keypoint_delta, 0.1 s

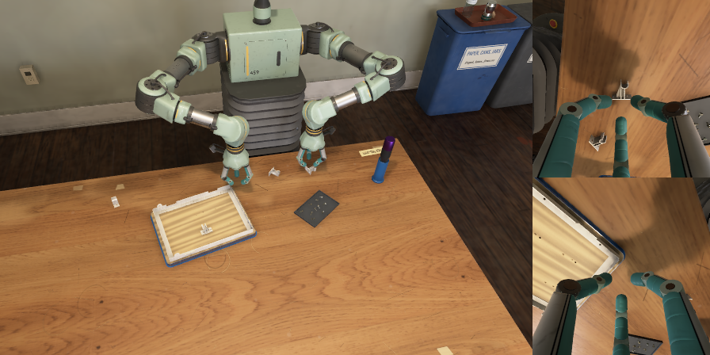R -88 1088 1009, 0 100 0, 81 0 58, 32, tips 0 -24 147, 21 12 147, -21 12 146. L 186 1107 1125, 0 100 0, 88 0 -48, 32, tips 0 24 146, 21 -12 147, -21 -12 147. Base. Camera 1165, 1 73 68, 100 -2 0

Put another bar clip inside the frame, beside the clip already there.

R500500500503500502496500497t500500500i500500500m500500500 L499518499495500501503500496t500500500i499500500m500500500 B500500500
